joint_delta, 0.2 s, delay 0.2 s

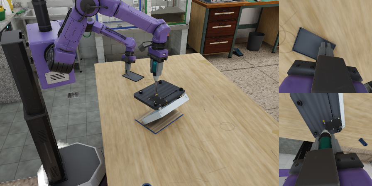R joints 157 12 -7 95 11 -77 5, 494 -356 314, -8 -1 -100, 17 -99 0, 35. L joints 89 28 59 63 -33 -82 -93, 557 189 47, -24 -20 -95, -64 77 1, 6. Torso joints 757. Base. Camera 7 -1210 827, 35 76 -55, 90 -43 -1

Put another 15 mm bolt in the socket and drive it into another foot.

R514497501493511474508465 L480490497482493516482502 B500500500
